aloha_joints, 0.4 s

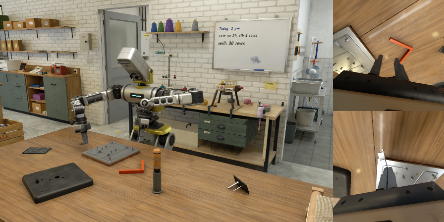R joints 72 43 -76 99 85 -83 -53, 458 -148 79, 1 22 -98, -96 -27 -7, 1. L joints 112 63 -112 130 84 -75 24, 386 220 147, 24 -4 -97, 66 74 14, 33. Torso joints 341. Base. Camera 1572 1087 666, -84 -49 -24, -50 86 0
[1.957, 1.094, -1.948, 2.262, 1.473, -1.301, 0.421, 0.30, 1.262, 0.759, -1.330, 1.731, 1.478, -1.454, -0.920, 0.01, 0.341, 0.000, 0.000, 0.000]

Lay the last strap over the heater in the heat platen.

[1.936, 1.133, -1.934, 2.305, 1.383, -1.216, 0.178, 0.26, 1.232, 0.728, -1.295, 1.772, 1.498, -1.377, -1.134, 0.00, 0.341, 0.000, 0.000, 0.000]
